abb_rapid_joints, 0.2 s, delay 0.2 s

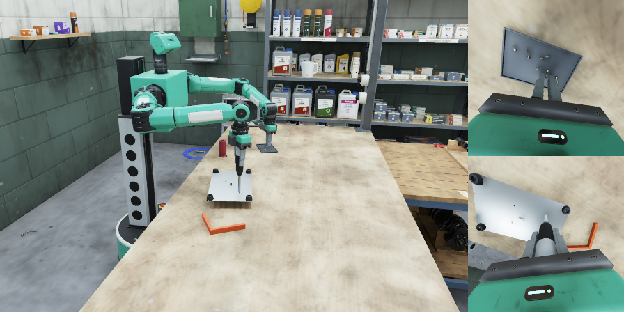R joints 95 69 -89 83 -89 96 -24, 594 -548 181, -1 0 -100, 62 -79 -1, 31. L joints 84 35 -97 90 -95 79 -94, 631 176 25, 0 0 -100, -50 86 0, 9. Torso joints 544. Base. Camera 854 -1918 720, -19 92 -35, 98 20 0
T_ROB_R: MoveAbsJ [94.7,69.2,-89.3,83.4,-89.0,95.9,-24.0], vmax, fine, tool0;
T_ROB_R: g_MoveTo 31.1;
T_ROB_L: MoveAbsJ [83.8,35.5,-97.0,90.2,-95.1,79.1,-94.4], vmax, fine, tool0;
T_ROB_L: g_MoveTo 9.3;
Set_torso [544.2];
Set_base [0.0,0.0,0.0];

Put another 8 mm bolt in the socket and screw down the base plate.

T_ROB_R: MoveAbsJ [94.6,69.7,-89.2,84.3,-89.3,95.4,-23.5], vmax, fine, tool0;
T_ROB_R: g_MoveTo 20.9;
T_ROB_L: MoveAbsJ [83.8,35.5,-97.0,90.3,-95.1,79.1,-94.4], vmax, fine, tool0;
T_ROB_L: g_MoveTo 9.7;
Set_base [0.0,0.1,0.0];
